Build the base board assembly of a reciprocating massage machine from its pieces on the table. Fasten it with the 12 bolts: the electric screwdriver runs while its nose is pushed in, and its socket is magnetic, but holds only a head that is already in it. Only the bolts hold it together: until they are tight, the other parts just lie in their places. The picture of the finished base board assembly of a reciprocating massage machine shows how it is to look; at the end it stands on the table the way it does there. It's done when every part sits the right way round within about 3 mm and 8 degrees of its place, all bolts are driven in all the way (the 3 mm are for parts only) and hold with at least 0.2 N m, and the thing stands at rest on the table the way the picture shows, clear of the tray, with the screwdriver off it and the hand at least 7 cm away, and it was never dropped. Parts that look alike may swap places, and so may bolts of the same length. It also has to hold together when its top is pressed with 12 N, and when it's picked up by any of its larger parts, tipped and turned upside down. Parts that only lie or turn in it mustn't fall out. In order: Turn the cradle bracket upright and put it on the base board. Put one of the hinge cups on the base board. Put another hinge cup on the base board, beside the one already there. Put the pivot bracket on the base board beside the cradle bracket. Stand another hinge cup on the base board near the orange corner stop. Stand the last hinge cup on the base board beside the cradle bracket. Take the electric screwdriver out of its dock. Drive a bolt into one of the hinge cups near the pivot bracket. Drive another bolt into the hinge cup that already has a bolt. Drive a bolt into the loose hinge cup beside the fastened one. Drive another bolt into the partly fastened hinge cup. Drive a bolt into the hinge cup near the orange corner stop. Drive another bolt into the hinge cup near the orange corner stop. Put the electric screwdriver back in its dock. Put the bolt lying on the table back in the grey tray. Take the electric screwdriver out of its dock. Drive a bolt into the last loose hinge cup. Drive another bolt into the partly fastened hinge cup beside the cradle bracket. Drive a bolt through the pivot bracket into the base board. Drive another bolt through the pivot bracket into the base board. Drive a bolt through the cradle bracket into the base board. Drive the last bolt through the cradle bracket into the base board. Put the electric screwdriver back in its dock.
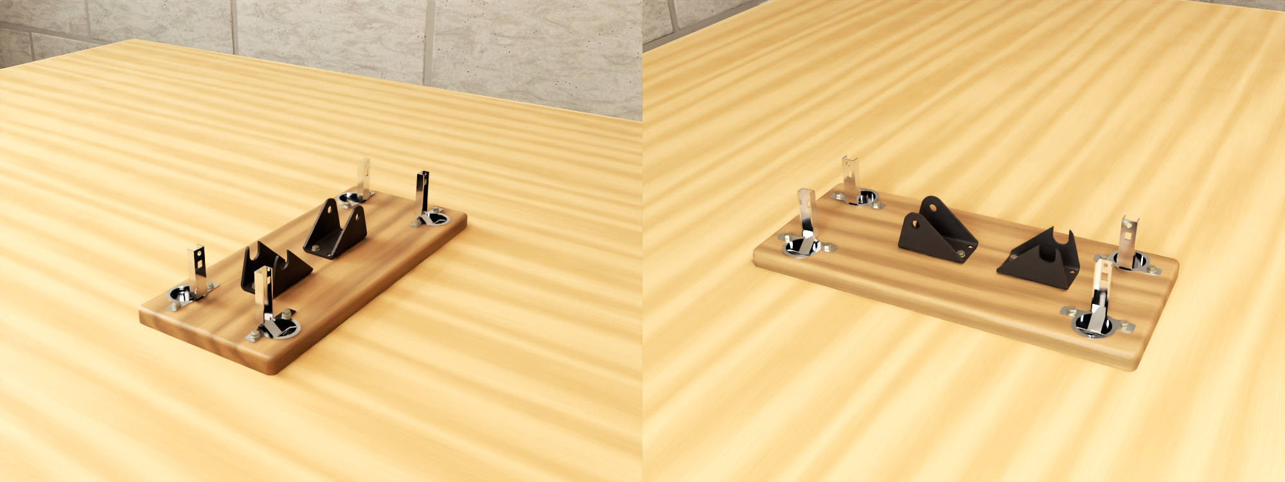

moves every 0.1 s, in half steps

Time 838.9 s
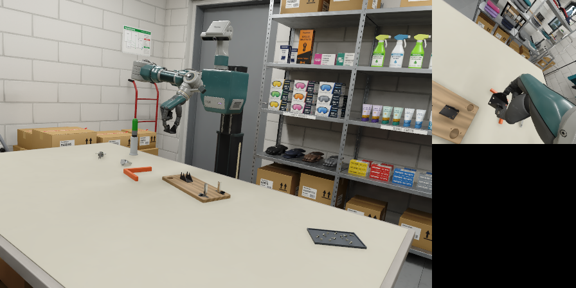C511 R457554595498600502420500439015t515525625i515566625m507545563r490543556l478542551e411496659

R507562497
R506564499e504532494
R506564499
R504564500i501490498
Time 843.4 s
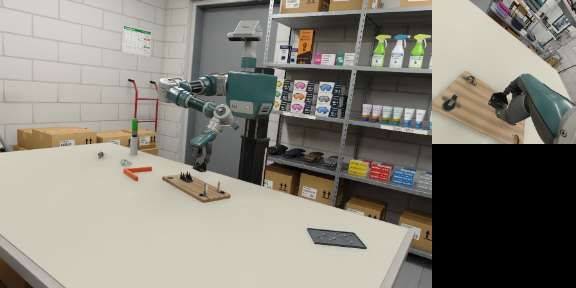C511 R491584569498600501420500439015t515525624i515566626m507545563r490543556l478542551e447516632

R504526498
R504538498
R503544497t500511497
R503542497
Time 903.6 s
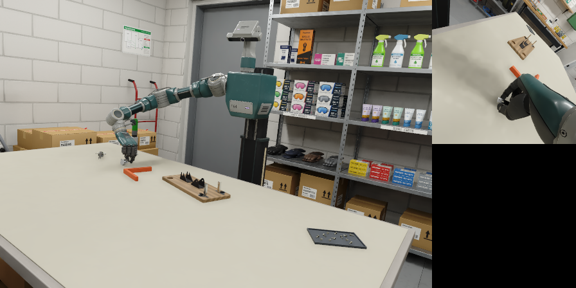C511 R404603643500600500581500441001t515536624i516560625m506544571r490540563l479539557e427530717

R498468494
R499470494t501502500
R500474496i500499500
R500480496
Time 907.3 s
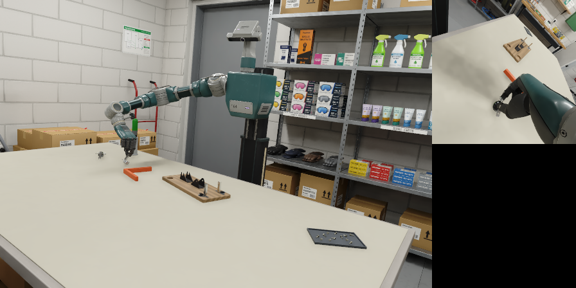C511 R403596642500600500581500441000t516538624i516557625m507545564r490542557l478541552e426527717

hold
Rt500506498
hold
hold
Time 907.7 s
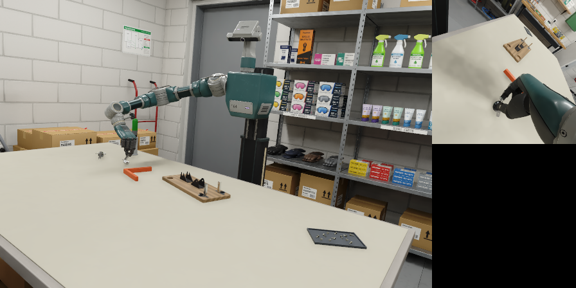C511 R403596642500600500581500441000t516538624i516557625m507545564r490542557l478541552e426527717

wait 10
Rt501506498
hold
hold
hold
hold
hold
hold
hold
hold
hold
Rt501505499i500496499
Rt500502500i500499500
Rt500499500i500501500
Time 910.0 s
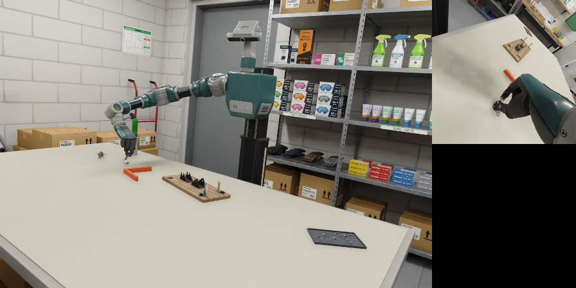C511 R403595642500600500581500441000t516538624i516558625m507545564r490542557l478541552e426527717

Rt500498500i500501500
R502498499t500498500i500502500
Rt500497500i500502500
Ri500503500
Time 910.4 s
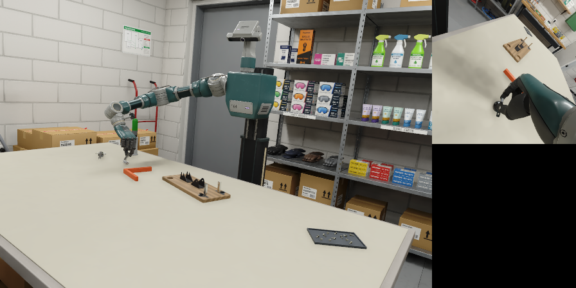C511 R402595641500600500581500441002t516535624i516560625m507545564r490542557l478541552e426527717

Rt500497500i500501500m500500502r500500502l500500502
Rt500497500i500501500m500499505
Ri499501500m500500504r500498506l501497503
R504496500t500497500i499502500m500499506l501498503
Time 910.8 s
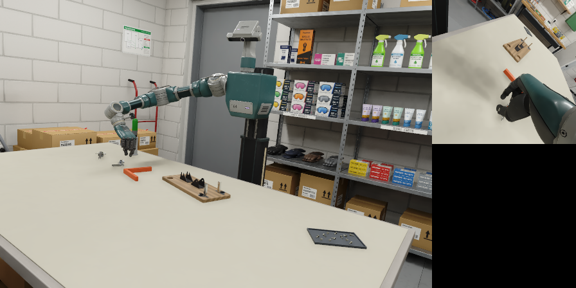C511 R402595641500600500581500441006t515532624i516562625m507544568r490541561l479540555e426527717

R504492500i499503500m500499505r500500504l500500503
R503484501r500500502l500500503
R503470501r500500502
R503456501m499500502
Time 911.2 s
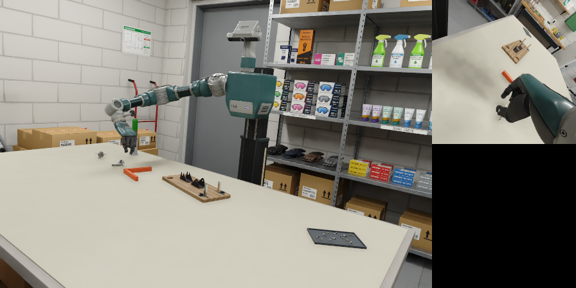C511 R403591641500600500581500441008t515530624i515564625m507543573r490540565l479539559e426526718

R503450501r500500502l500500501
R500450500r500500501
R502462499
R502474499
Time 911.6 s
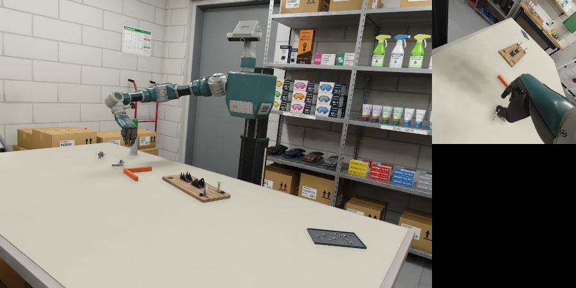C511 R402582641500600500581500441009t515530624i515565625m506543574r490540566l479539559e425523719

hold
R503496501
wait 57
Rt500499500
hold
Rt500498500i500501500
hold
hold
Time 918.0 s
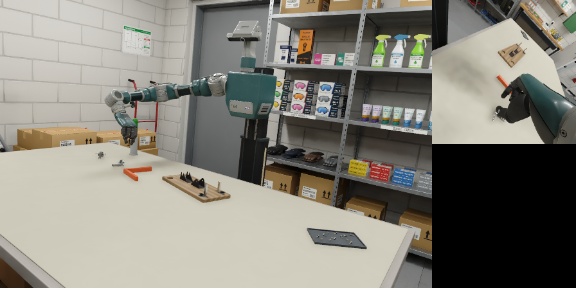C511 R402581641500600500581500441011t515528624i515565625m506543575r490540566l479539559e425523719

hold
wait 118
R499500498
R492504492500502500500
R480512484500506500500
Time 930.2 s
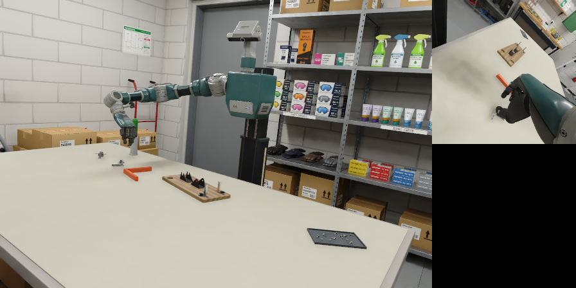C511 R401582640500600500580500440011t515528624i515565625m506543575r490540566l479539559e425523718

R468520477500510500500e493512462
R461526471500510500500
R461526469498510501500
R468522477498508501500
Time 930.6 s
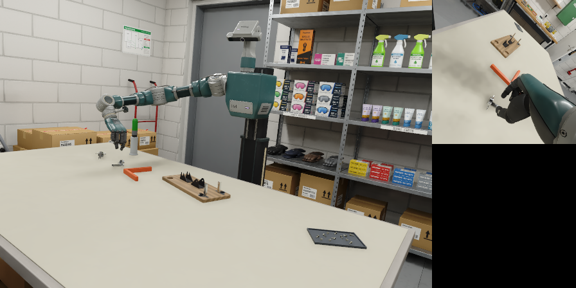C511 R392588634501600499575499434011t515528624i515565625m506543575r490540566l479539559e424527708

R479512485500506500500
R491506493501504502500
hold
hold
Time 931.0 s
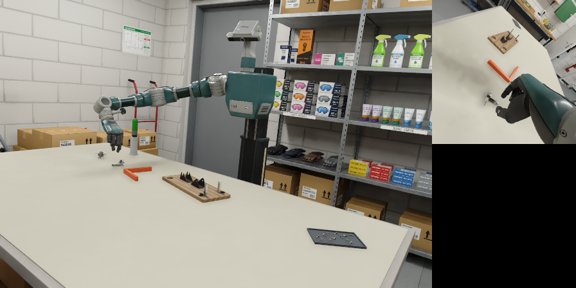C511 R390589633500600500574499432011t515528624i515565625m506543575r490540566l479539559e424528704

hold
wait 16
R504500498
R504516500
R507534501
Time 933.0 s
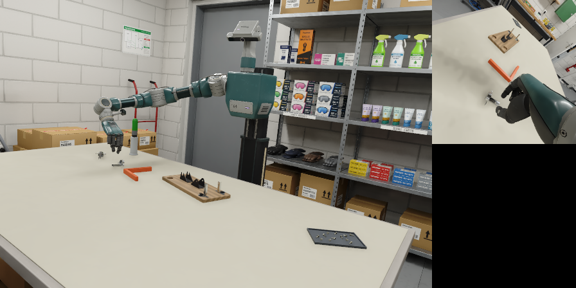C511 R390592632500600500574500432011t515528624i515565625m506543575r490540566l479539559e424529704

R510546504500502500500
R511548506
R513536510
R513518510
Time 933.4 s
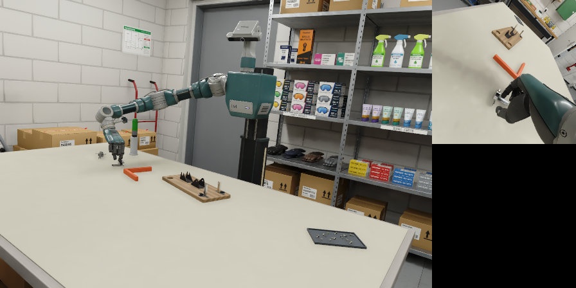C511 R392600634500600500573499432011t515528624i515565625m506543575r490540566l479539559e425533704

R511504511
R510498509
R500494500
R491492489
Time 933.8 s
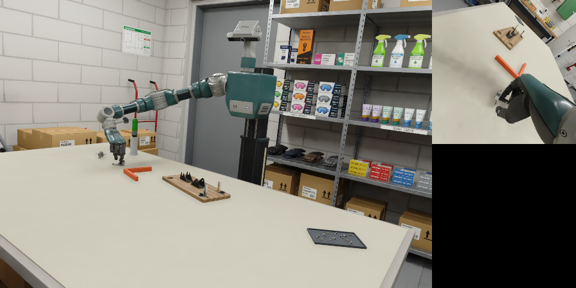C511 R392601635500600499573499432011t515528624i515565625m506543575r490540566l479539559e425533706

R489492483
R492492486
R496494491
hold
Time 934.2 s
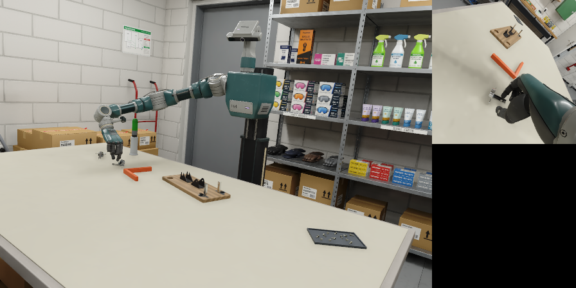C511 R390600632500600500573499432011t515528624i515565625m506543575r490540566l479539559e425533702

R503498501
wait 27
R503498501500504500500
R503496501500512500500
R501496502500524500500e499492524
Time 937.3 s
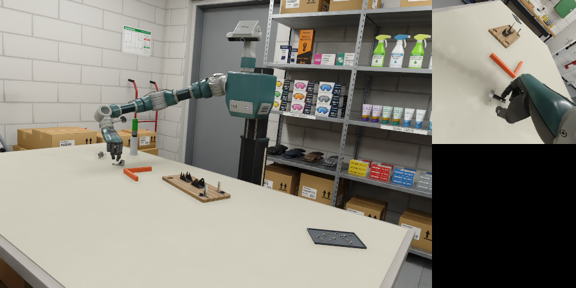C511 R390599632500600500570499429011t515528624i515565625m506543575r490540566l479539559e425533703

R502494504500538500500
R501492502500548500500
R501494502498552501500
R499494503499552503500
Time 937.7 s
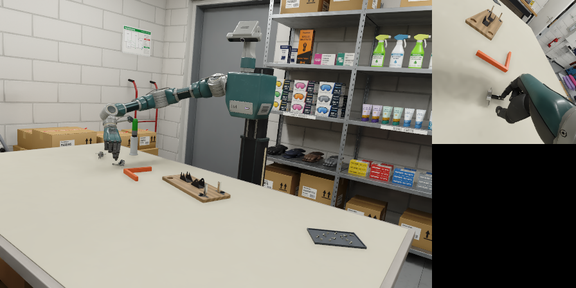C511 R389599632500600500543499410011t515528624i515565625m506543575r490540566l479539559e426530714

R499492503501552502500
R501492502500552500500
R501494502500554500500
R501494502500554500500
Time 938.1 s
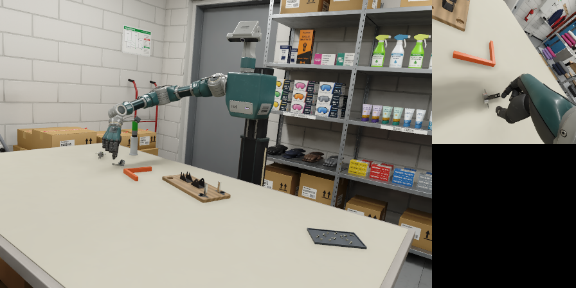C511 R388597633499600500504500400011t515528624i515565625m506543575r490540566l479539559e427525723

R501492502500554500500
R501494502500554500500
R501492502498552501500
R501492502498552501500
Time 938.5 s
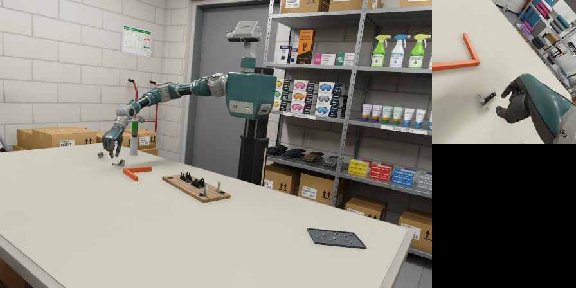C511 R388597633500600500470500405011t515528624i515565625m506543575r490540566l479539559e428522727

R501494502500554500500e499492503
R500494500500554500500
R498492501500554500500
R501494502500554500500
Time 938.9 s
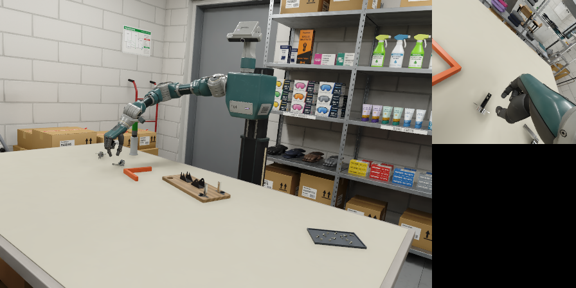C511 R387595634500600500431500427011t515528624i515565625m506543575r490540566l479539559e428521727

R501492502501554502500
R501494502501554502500
R498494501500554500500
R500494500500554500500
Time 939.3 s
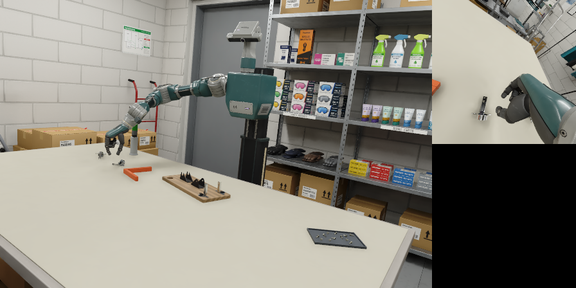C511 R387594634499600500408499461011t515528624i515565625m506543575r490540566l479539559e427525723

R500492500500554500500
R501492502500552500500
R499494503502552499500
R499494503502554499500
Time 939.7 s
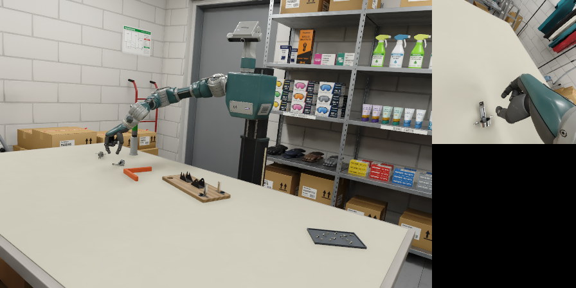C511 R386593635499600500400499500011t515528624i515565625m506543575r490540566l479539559e426530716

R500494500500554500500
R500494500501552502500e498516453
R501494502503552501500
R501494502502552499500
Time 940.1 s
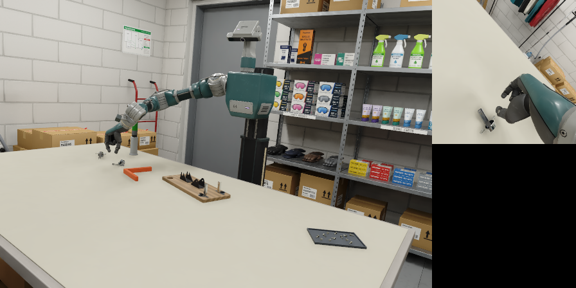C511 R385591635499600500408499540011t515528624i515565625m506543575r490540566l479539559e426534706

R501494502500550500500
R499494503500542500500
R501496502500530500500
R503498501500516500500
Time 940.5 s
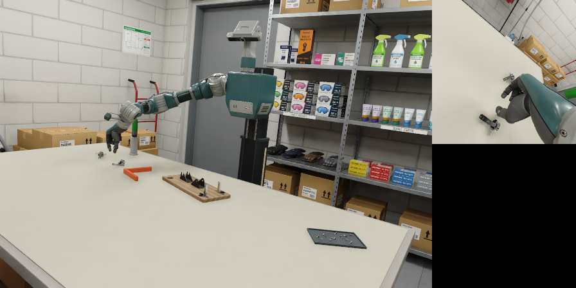C511 R385591635500600500425500566011t515528624i515565625m506543575r490540566l479539559e426537699

R502498499500506500500
hold
hold
R503498501
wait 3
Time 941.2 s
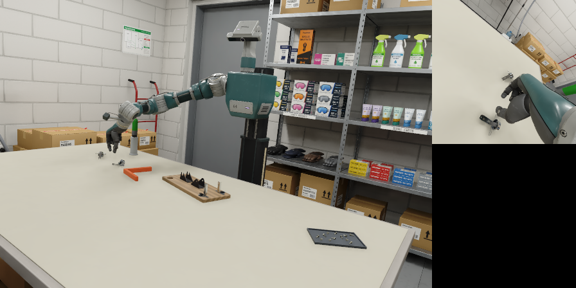C511 R385591635500600500427500568011t515528624i515565625m506543575r490540566l479539559e426537698

B500504500
B500514500
B500525500
B500526500
